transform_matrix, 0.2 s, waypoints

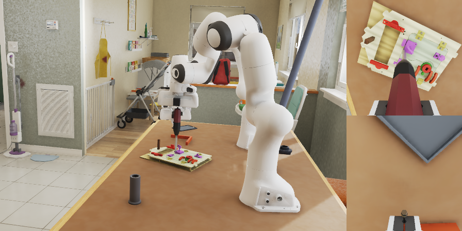R 522 -502 54, -7 19 -98, -100 0 7, 2. L 445 -32 236, 0 -2 -100, -100 0 0, 34. Camera 208 1623 590, 15 -96 -22, -99 -16 4
right matrix: -0.015 -0.997 -0.071 0.522 -0.983 0.002 0.185 -0.502 -0.184 0.072 -0.980 0.054; gripper: 0.002
left matrix: -0.001 -1.000 0.003 0.445 -1.000 0.001 -0.019 -0.032 0.019 -0.003 -1.000 0.236; gripper: 0.034

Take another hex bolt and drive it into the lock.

right matrix: -0.275 -0.957 -0.092 0.523 -0.936 0.245 0.253 -0.465 -0.220 0.156 -0.963 0.056; gripper: 0.000
left matrix: 0.000 -1.000 0.001 0.444 -1.000 0.000 -0.018 -0.031 0.018 -0.001 -1.000 0.234; gripper: 0.000
